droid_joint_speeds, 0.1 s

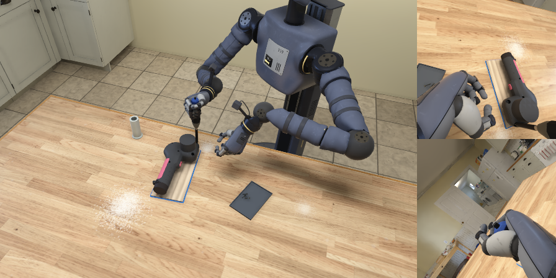R joints 35 18 -53 115 -17 -41 138, 547 92 270, 34 94 2, 94 -34 7, 0, tips 37 64 102, 20 37 70, 6 36 70, -9 33 69, -22 31 67. L joints 65 63 -75 129 46 -64 137, 508 157 150, 26 -72 -64, -69 -60 40, 5, tips 18 -33 107, 18 -61 108, 7 -44 74, -10 -40 66, -21 -39 59. Torso joints 627. Base. Camera 992 856 1016, -38 -60 -70, -84 53 0

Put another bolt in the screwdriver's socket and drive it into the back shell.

[-0.01, -0.03, 0.00, -0.02, -0.02, 0.01, 0.00, 1.00, 0.000, 0.000, 0.000, 0.000, 0.000, 0.000, 0.000, 0.000, 0.000, 0.000, 0.000, 0.000, 0.000, 0.000, 0.000, 0.00, 0.00, 0.00, 0.00, 0.00, 0.00, 0.00, 0.96, 0.000, 0.000, 0.000, 0.000, 0.000, 0.000, 0.000, 0.000, 0.000, 0.000, 0.000, 0.000, 0.000, 0.000, 0.000, 0.000, 0.000, 0.000, 0.00]
